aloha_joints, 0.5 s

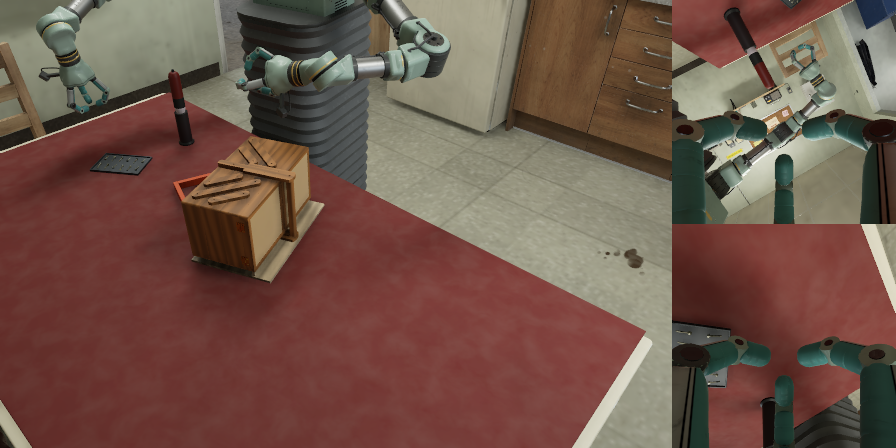R joints 89 32 -118 46 -99 96 -27, 591 -376 125, -18 -3 -98, -97 -13 18, 28, tips 0 -22 133, 19 11 132, -19 11 132. L joints 49 59 -55 105 -57 56 3, 471 138 284, 10 -96 -25, 99 11 -2, 35, tips 0 26 132, 22 -13 132, -22 -13 132. Torso joints 399. Base. Camera 1453 1052 835, -66 -43 -61, -54 84 -1
[0.850, 1.035, -0.959, 1.829, -0.989, 0.982, 0.059, 0.25, 0.000, 0.026, 0.132, 0.022, -0.013, 0.132, -0.022, -0.013, 0.132, 1.561, 0.561, -2.055, 0.801, -1.726, 1.677, -0.464, 0.20, 0.000, -0.022, 0.133, 0.019, 0.011, 0.132, -0.019, 0.011, 0.132, 0.399, 0.000, 0.000, 0.000]

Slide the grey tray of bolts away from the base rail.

[0.850, 1.035, -0.959, 1.831, -0.989, 0.980, 0.060, 0.25, 0.000, 0.026, 0.132, 0.022, -0.013, 0.132, -0.022, -0.013, 0.132, 1.561, 0.561, -2.055, 0.802, -1.726, 1.676, -0.464, 0.20, 0.000, -0.022, 0.133, 0.019, 0.011, 0.132, -0.019, 0.011, 0.132, 0.399, 0.000, 0.000, 0.239]
